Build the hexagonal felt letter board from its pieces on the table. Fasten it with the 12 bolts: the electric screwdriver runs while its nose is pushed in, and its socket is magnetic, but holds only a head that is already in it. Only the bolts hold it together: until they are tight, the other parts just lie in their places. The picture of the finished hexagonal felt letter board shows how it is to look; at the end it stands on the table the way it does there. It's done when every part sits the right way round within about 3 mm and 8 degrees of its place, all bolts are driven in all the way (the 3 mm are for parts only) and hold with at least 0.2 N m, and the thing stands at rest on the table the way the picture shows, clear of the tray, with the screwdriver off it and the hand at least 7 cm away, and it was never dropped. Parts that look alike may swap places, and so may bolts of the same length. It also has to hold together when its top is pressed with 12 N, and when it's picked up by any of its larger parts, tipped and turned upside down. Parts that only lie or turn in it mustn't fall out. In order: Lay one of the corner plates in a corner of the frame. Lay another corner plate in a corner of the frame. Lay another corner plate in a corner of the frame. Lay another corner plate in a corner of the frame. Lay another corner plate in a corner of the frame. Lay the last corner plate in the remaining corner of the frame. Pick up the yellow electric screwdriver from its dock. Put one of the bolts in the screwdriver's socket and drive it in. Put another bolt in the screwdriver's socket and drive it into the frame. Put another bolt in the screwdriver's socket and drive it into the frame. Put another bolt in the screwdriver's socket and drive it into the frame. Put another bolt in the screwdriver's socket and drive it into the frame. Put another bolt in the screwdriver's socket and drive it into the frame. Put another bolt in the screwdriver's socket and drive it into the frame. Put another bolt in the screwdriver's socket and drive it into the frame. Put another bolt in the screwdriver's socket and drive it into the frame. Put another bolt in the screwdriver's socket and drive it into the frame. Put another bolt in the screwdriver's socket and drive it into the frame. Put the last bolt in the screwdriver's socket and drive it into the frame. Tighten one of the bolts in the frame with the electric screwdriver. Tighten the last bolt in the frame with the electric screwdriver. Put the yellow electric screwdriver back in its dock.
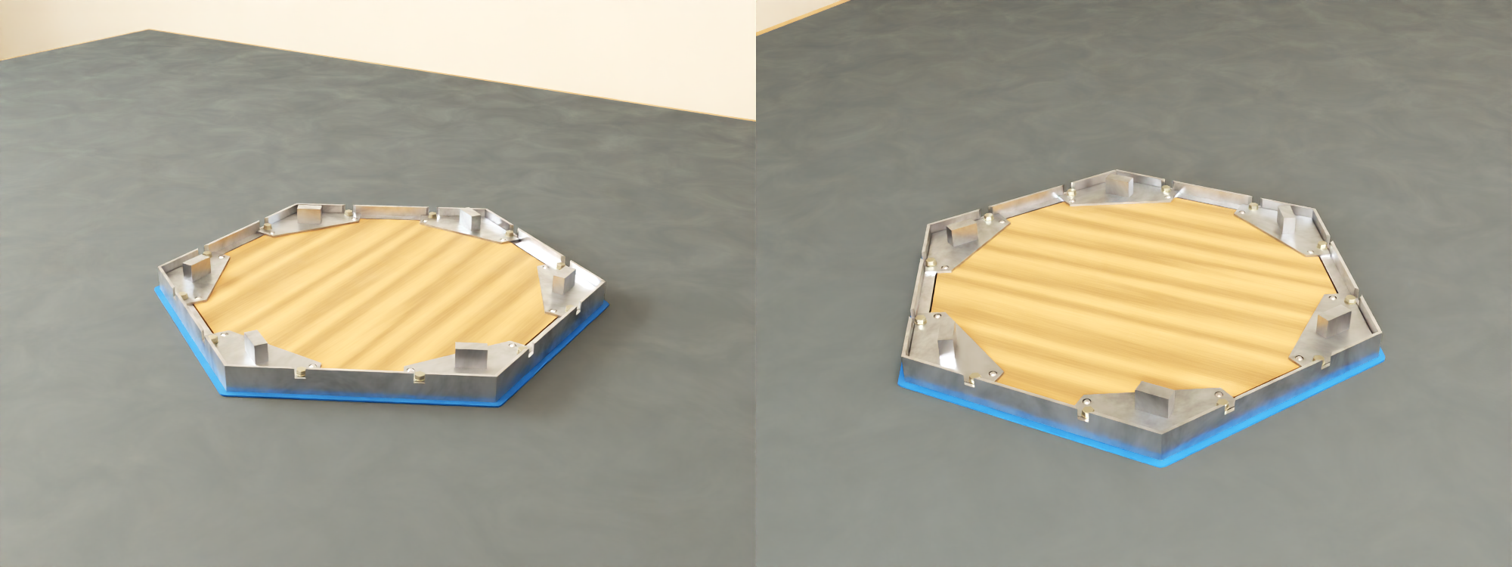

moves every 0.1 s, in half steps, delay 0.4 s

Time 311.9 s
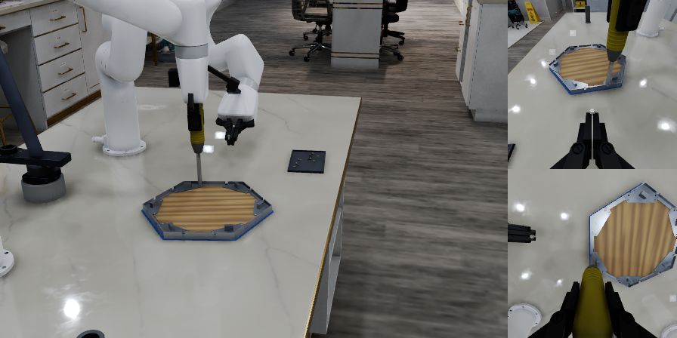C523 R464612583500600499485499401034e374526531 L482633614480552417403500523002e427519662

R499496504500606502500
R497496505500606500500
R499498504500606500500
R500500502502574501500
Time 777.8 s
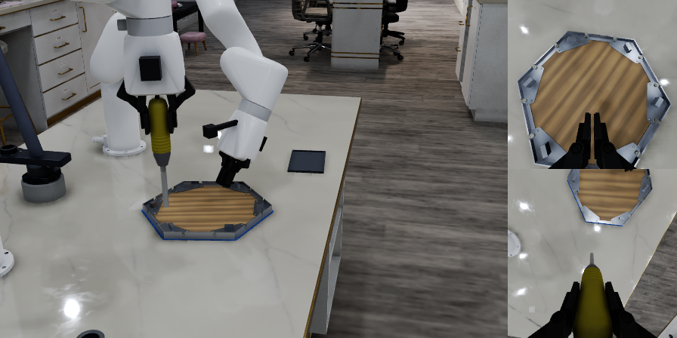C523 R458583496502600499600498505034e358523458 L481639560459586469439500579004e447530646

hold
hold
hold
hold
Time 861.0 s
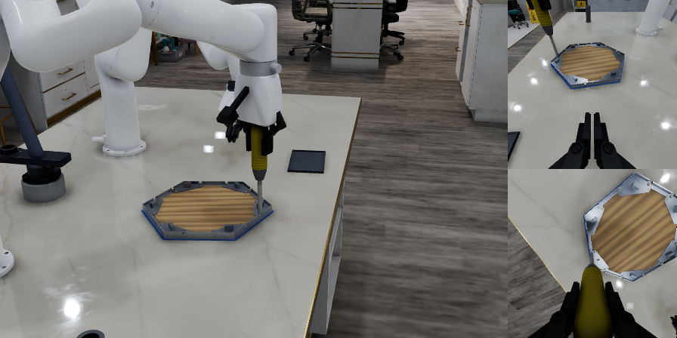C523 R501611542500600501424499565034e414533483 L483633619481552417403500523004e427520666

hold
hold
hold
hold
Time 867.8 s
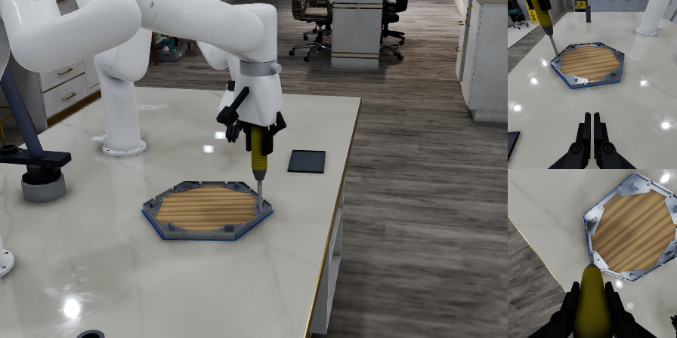C523 R501611542500600502424499565034e414533483 L483633619481552417403500523004e427520666

hold
hold
hold
hold
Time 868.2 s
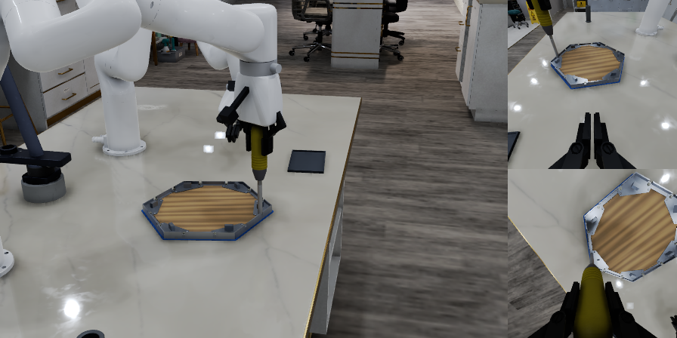C523 R501611542500600502424499565034e414533483 L483633619481552417403500523004e427520666

L500500498
R500496500 L500498490504500499500
R500490500 L498496476508502498500
R500482500500492500500 L495494454516502496500
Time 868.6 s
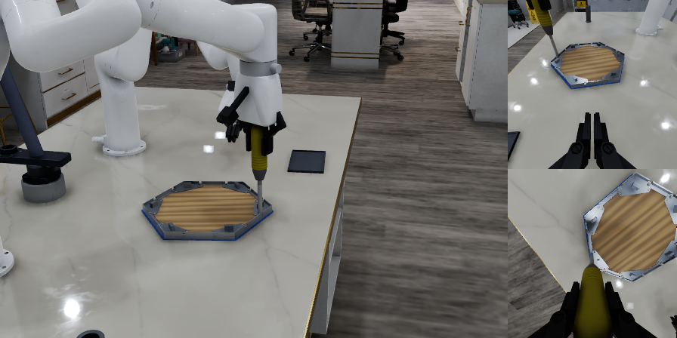C523 R501611542500600502424499565034e414533483 L483633619481552417403500523004e427520666

R499470502500480500500e495494505 L493494436521502495500
R499458504500460500500 L491490414527504491500
R498458499498442500500 L492490409529504491500
R494454491498428500500 L491488401531506491500
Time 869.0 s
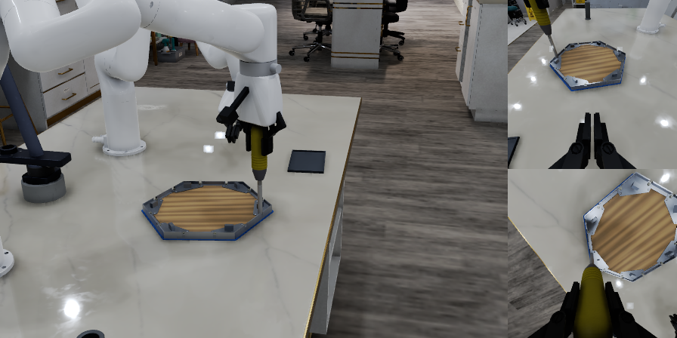C523 R501611542500600502424499564034e414533483 L483633615481555419403500523004e425519664

R487456487500422500500 L491490405531504491500
R477464473500418498500 L486492400529506491500
R466478463500416498500e461478468 L481502406527504493500
R463484459500416500500 L479520413519502495500
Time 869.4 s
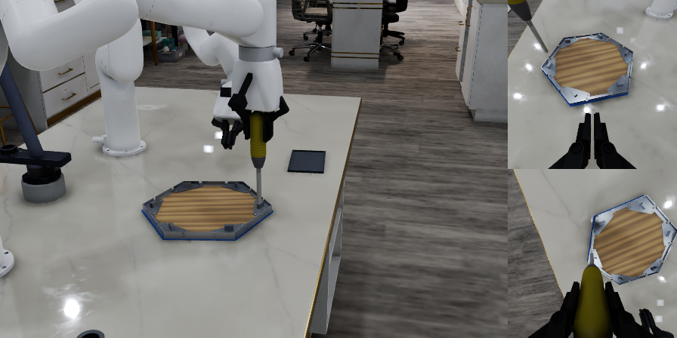C523 R501603542499600501406499535034e413533483 L481631597481570432404501527004e417516652

R464484463500418500500 L478536427511502495500
R466486461498418500500 L484540442
R464486461500416500500 L491534453
R462486462500418502500 L495526472
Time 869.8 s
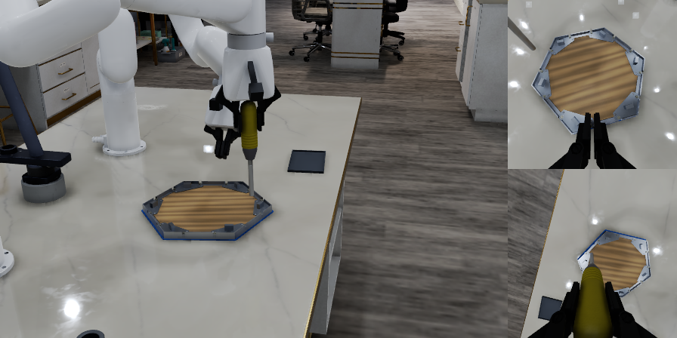C523 R495597535500600501403500475034e408530477 L478630577483584448405500530004e414516647

R463484459499418502500 L498514482
R463484459498416500500e478516444
R462486462498416500500 L502502500
R461484458498416500500
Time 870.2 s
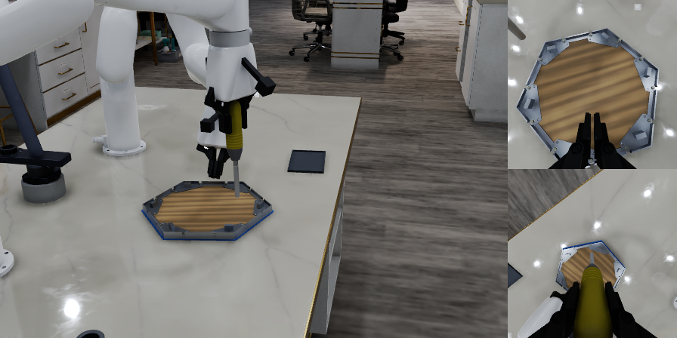C523 R488594527500600500435500424034e400527469 L475638566484586451405500531004e427519648

R462482462499416502500e484532442
R463484459499418502500
R465486459499420502500
R466486461500418502500e488540449
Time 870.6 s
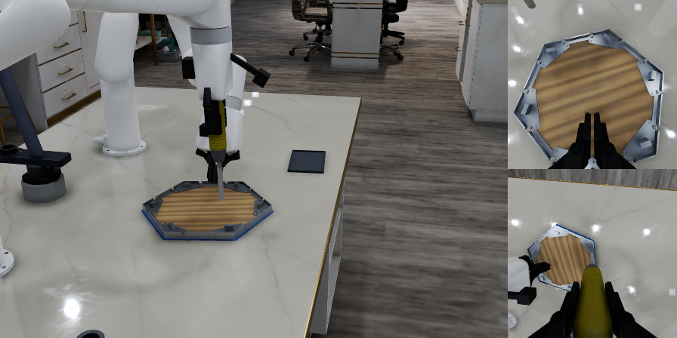C523 R480591519501600499491499400034e394530458 L475639564484586451405500531004e430520648

R467486459499418502500
R463488458499416502500e489546453
R460486464498416500500
R464488463499422502500e489544464
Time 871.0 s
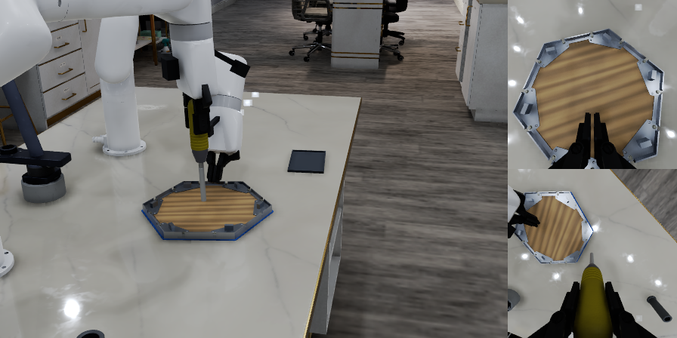C523 R472587510501600499557498418034e389539443 L475639564484586451405500531004e430520648

R469484466499426502500
R474488469499438502500
R480490478500452500500e498528482
R487494487500468502500
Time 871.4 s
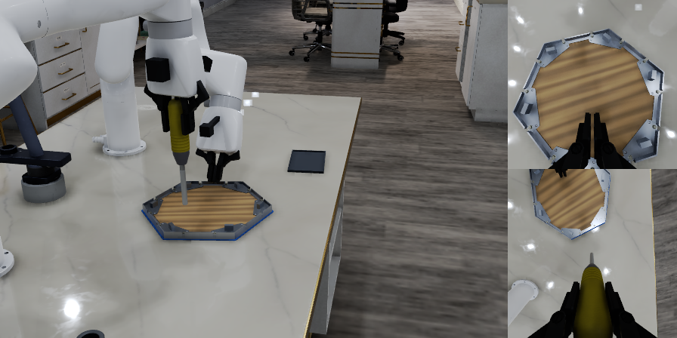C523 R465585502502600498591498458034e387546436 L475639564484586451405500531004e430520648

R492496492499480502500
hold
R500498500500498500500
R500498500
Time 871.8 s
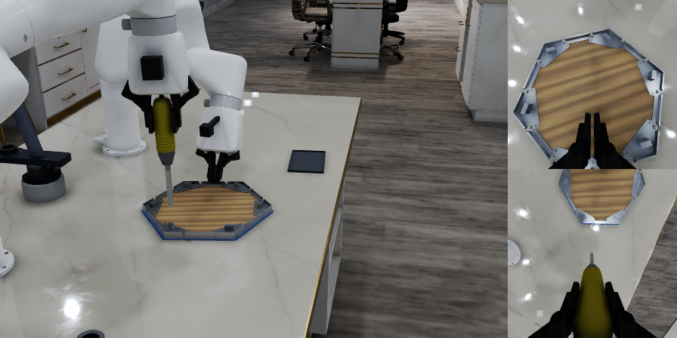C523 R459583496502600499600498501034e385554430 L475639564484586451405500531004e430520648

hold
hold
hold
hold
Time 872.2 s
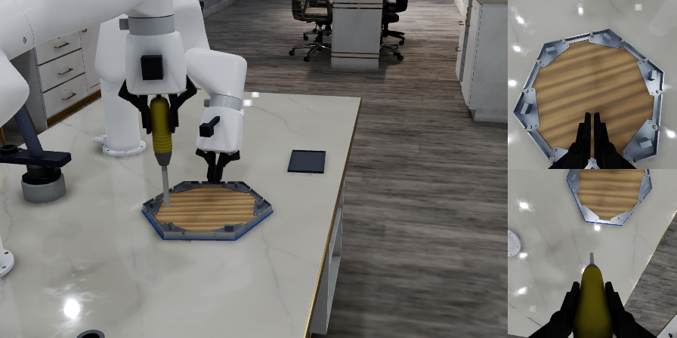C523 R459583496501600499600499505034e385554430 L475639564484586451405500531004e430520648

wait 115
Re487484505
Re454444522
Re426412543
Re418406561
Re419408575
Re430420583
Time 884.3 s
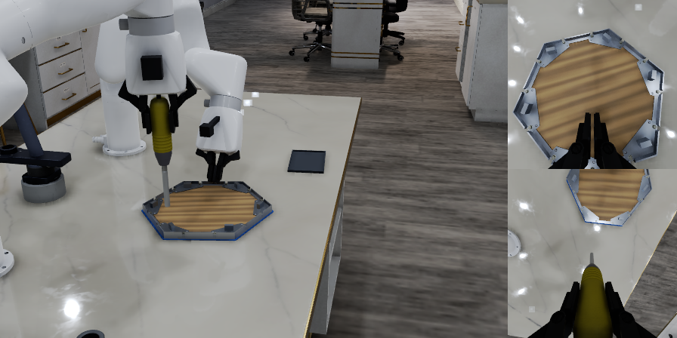C523 R459583496501600499600499505034e380549431 L475639564484586451405500531004e430520648

Re440432591
R500498500e449442595
Re457452595
Re466464590
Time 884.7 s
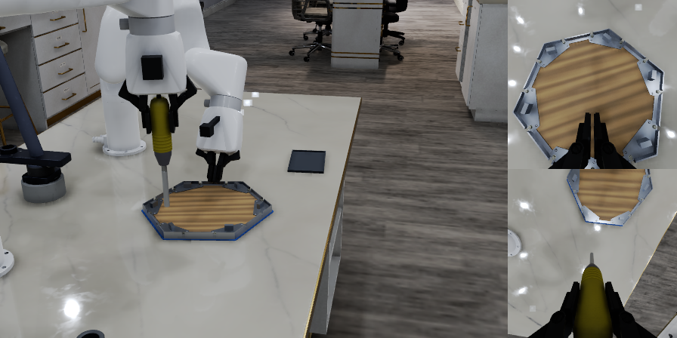C523 R459583496501600498600499505034e368534442 L475639564484585451405500531004e430520648

Re475472584
Re480480577
Re484484572
Re489490566
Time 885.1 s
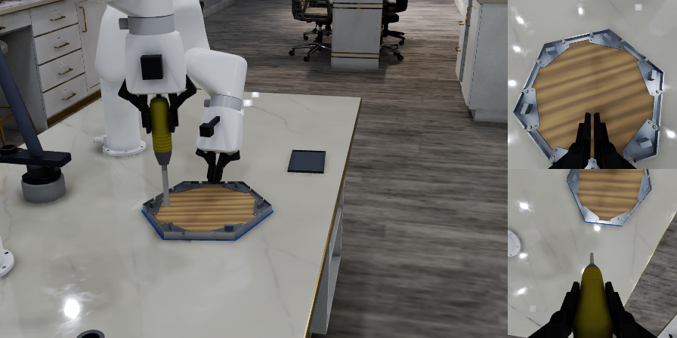C523 R459583496501600499600499505034e357522461 L475639564484585451405500531004e430520648

Re492492562
hold
Re498498517
hold
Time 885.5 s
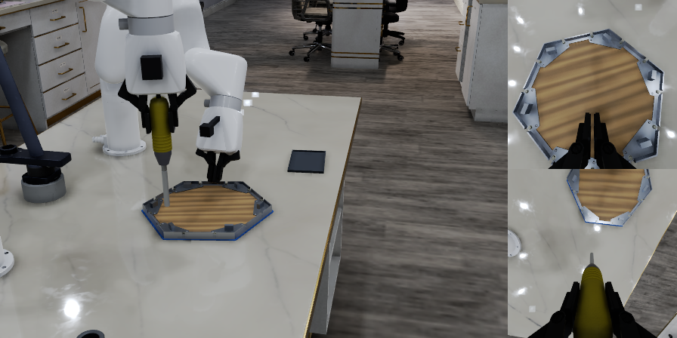C523 R459583496502600499600499505034e353517478 L475639564484585451405500531004e430520648

R500498500
hold
hold
hold
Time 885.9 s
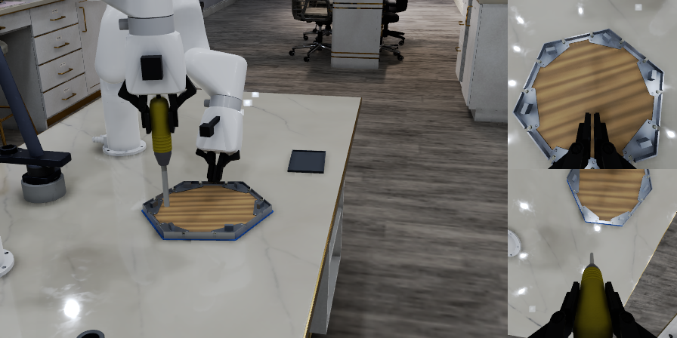C523 R459583496501600499600499505034e352516487 L475639564484586451405500531004e430520648

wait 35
R506500507500496500500 L499494506
R512504516500490500500 L501484514
R523510534500478500500 L507468529
R537516551500466500500 L513454544
R548522569500456500500 L517444564499498502500
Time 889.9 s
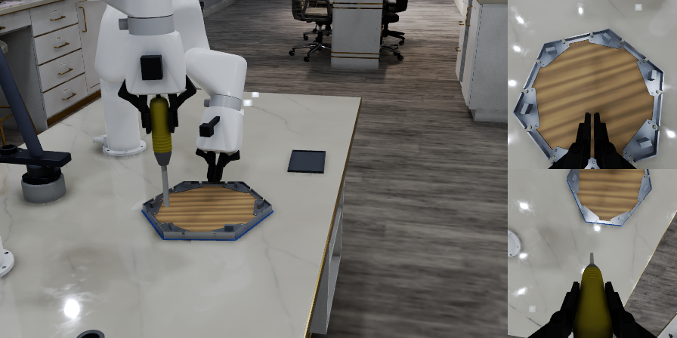C523 R459583496501600499600499505034e352516487 L475639564484586451405500531004e430520648

R554526578500450500500 L513442577495500503500
R557524581500448500500 L514462591487498505500
R560526586500444500500 L517484603477496508500
R555530581500446500500 L513510604469496509500
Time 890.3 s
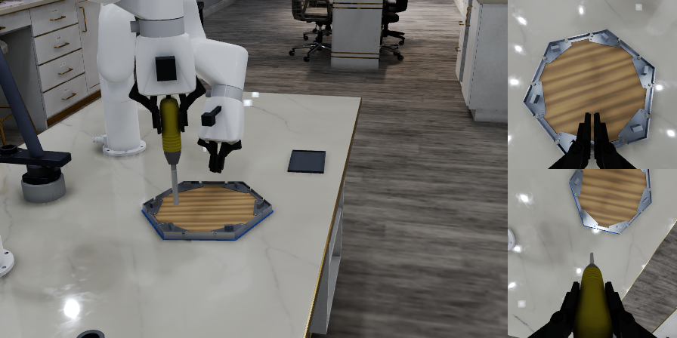C523 R465586504501600499597499525034e361515489 L477631572485585450405501530004e415516646

R557532581501446498500 L516520601465496508500
R553532582501448498500 L512528594465494510500
R556528587502446500500 L513528589468494512500
R556526587500446500500 L508524574474498510500
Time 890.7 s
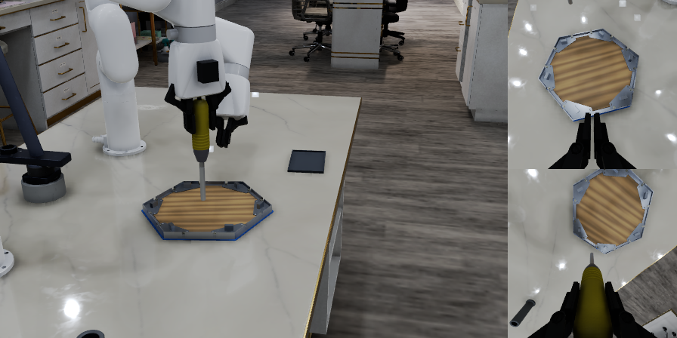C523 R475591520501600499583500556034e373515494 L479625588484580443404501528004e406515645

R555526583500448498500 L507522562479498507500
R552526580500450498500 L505516544484498504500e537518551
R548524571500454498500 L502510526488498503500
R537524551502466500500 L500504510
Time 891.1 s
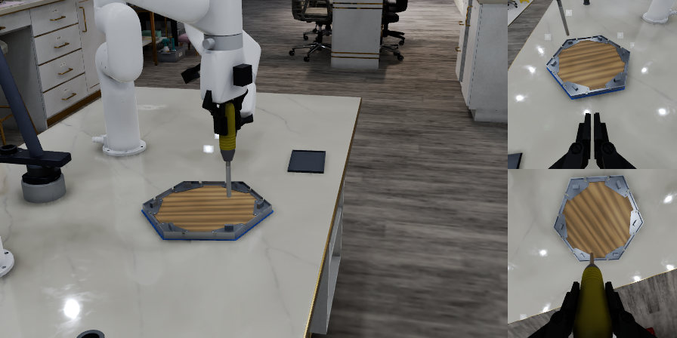C523 R489599540501600501550499586034e392520504 L483630611481561423403501524004e422517658

R530524538502474500500
R515524519
R505518505500496498500
R501510498
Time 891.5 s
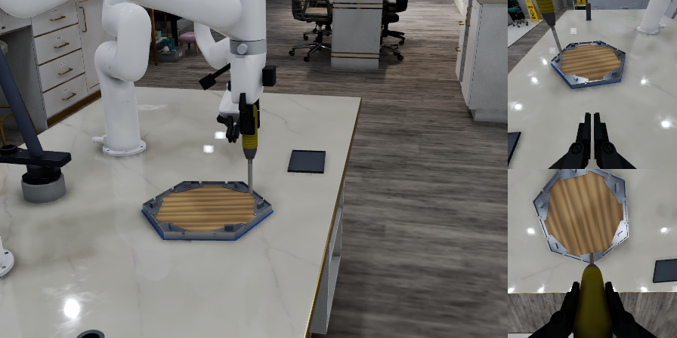C523 R498604554501600500520500598034e402526509 L483633618481552417403501523004e427520665

R500504498
hold
hold
hold
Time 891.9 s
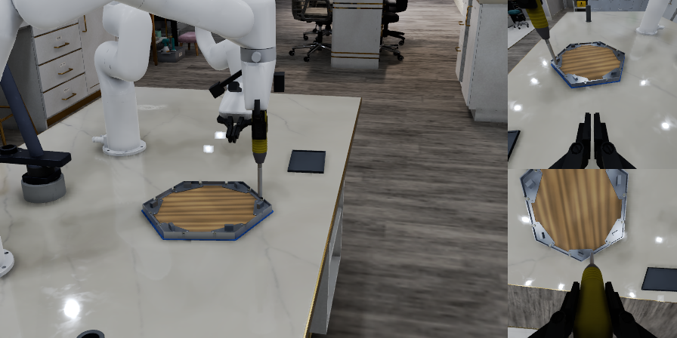C523 R502609559502600501508499600034e407530512 L483634619481552417403501523004e427520666

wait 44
R500500502
R502502501
hold
R500502500500512500500
R500500500500544500500
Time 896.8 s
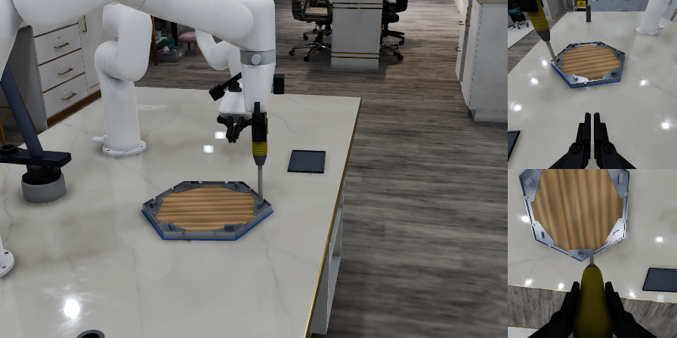C523 R502610559502600501509499600034e407530512 L483634619481552417403501523004e427520666

R500502498500572500500
R500502498500584500500
R500502498500584500500e494500516
R500502498500584500500
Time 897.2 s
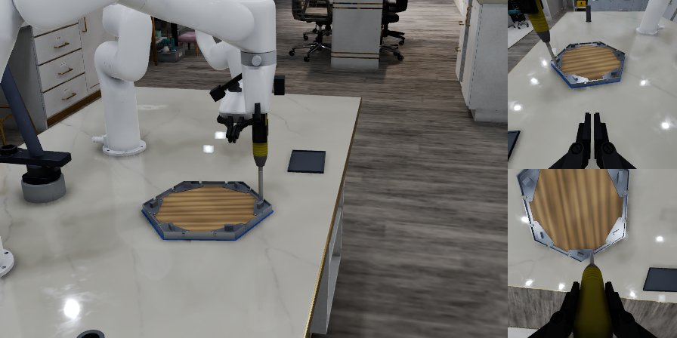C523 R502611559502600501512499599034e407531512 L483634619481552417403501523004e427520666

R500502498500586500500
R500502498500584500500
R500502500500566500500
R498502500500516500500
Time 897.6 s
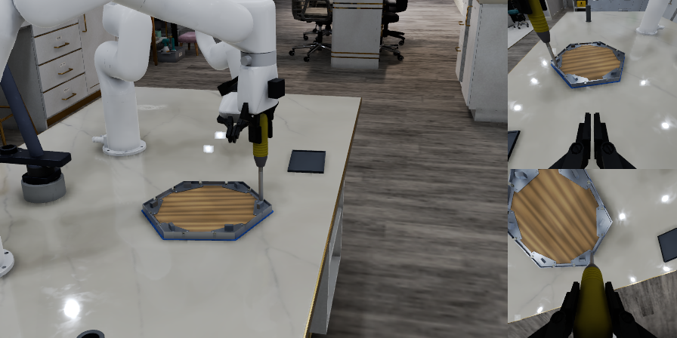C523 R502611559502600500563499577034e406531514 L483634619481552417403501523004e427520666

R500502500500484500500
R500500500500482500500
R500500500
hold
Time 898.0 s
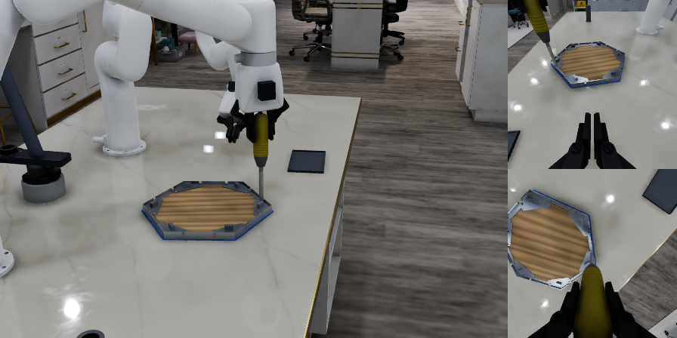C523 R503611559502600499596498528034e405531516 L483634619481552417403501523004e427520666

hold
hold
hold
hold
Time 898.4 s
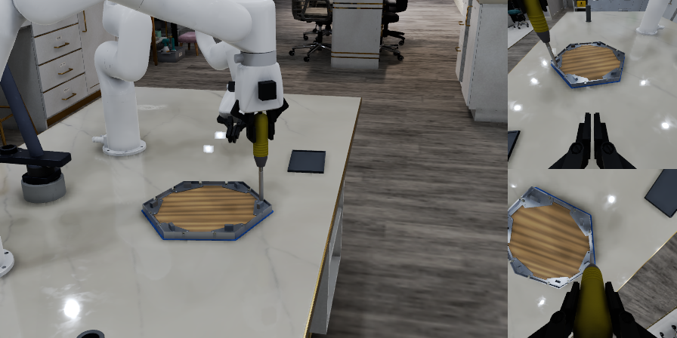C523 R503611559502600499593498537034e406531516 L483634619481552417403501523004e427520666

hold
hold
R500496498
R500494498500494500500
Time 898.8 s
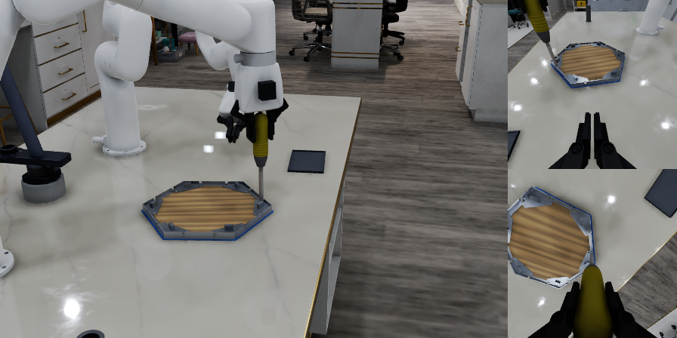C523 R503611559502600499593498537034e405531516 L483634619481552417403501523004e427520666

R501492498500460500500
R502490500500424500500
R502490500500406500500
R500494502500410500500
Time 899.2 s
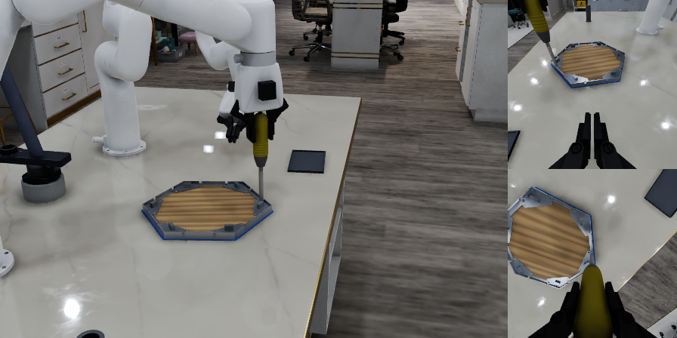C523 R503611559502600499593498537034e405531516 L483634619481552417403501523004e427520666

R500498502500442500500
hold
hold
R500498500500500500500
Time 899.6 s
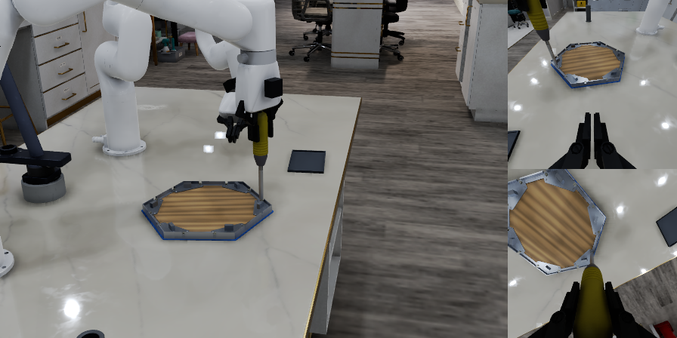C523 R502610558502600500566499575034e406530514 L483634619481552417403501523004e427520666

hold
hold
hold
hold
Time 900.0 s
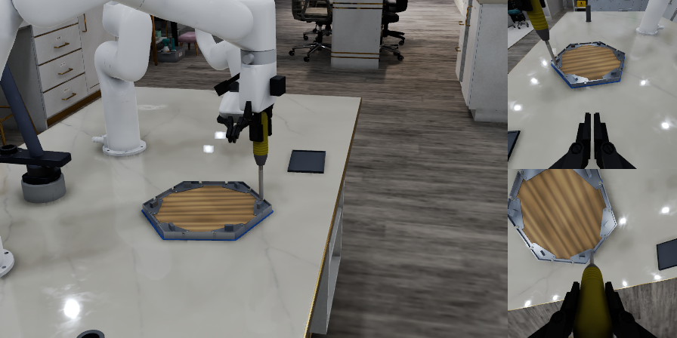C523 R502610559502600500545499589034e407530513 L483634619481552417403501523004e427520666

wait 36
R500500502e498502507
R500504502
R500506502
R501504498500506500500
R500500500500534500500
R500500500500566500500
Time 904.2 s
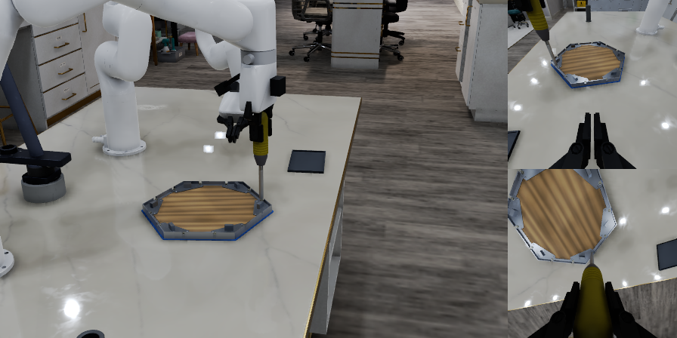C523 R502610559502600500545499589034e406531514 L483634619481552417403501523004e427520666

R500500500500580500500
R500498500500584500500
R500496500500582500500
R500498500500584500500
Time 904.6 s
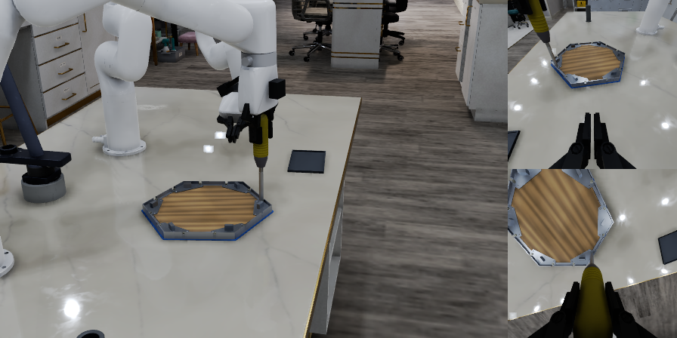C523 R503611559502600500560499580034e407531514 L483634619481552417403501523004e427520666

R500498498500584500500
R498498500500576500500e494502516
R498498500500534500500
R500498502500488500500
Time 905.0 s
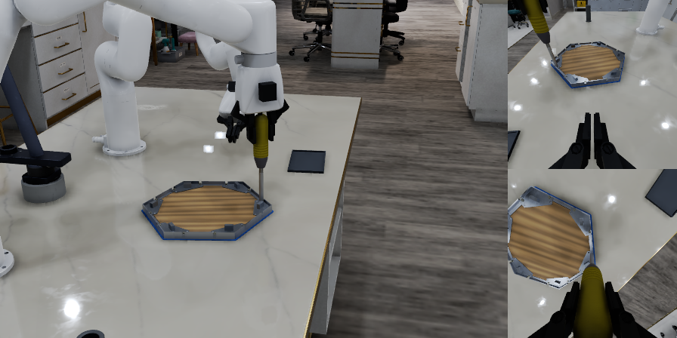C523 R503611559502600499595499530034e406531516 L483634619481552417403501523004e427520666

R500498500500478500500
R500496500
hold
hold
